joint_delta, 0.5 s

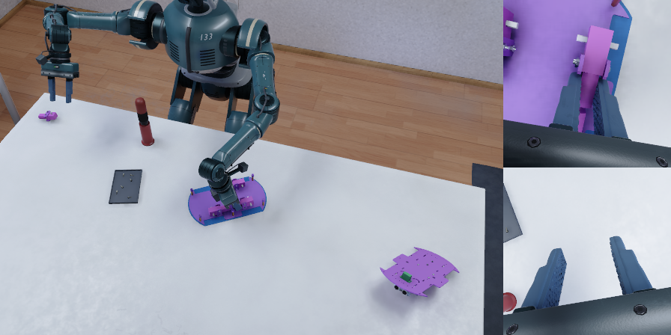R joints 104 74 -80 114 86 -83 33, 479 -331 230, 52 7 -85, 13 -99 0, 46. L joints 83 25 -84 45 -108 105 -36, 583 320 29, -21 29 -93, 82 58 0, 14. Torso joints 257. Base. Camera 1577 675 1378, -64 -20 -74, -30 96 0

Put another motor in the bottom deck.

L497498499497499496500487 B500500500
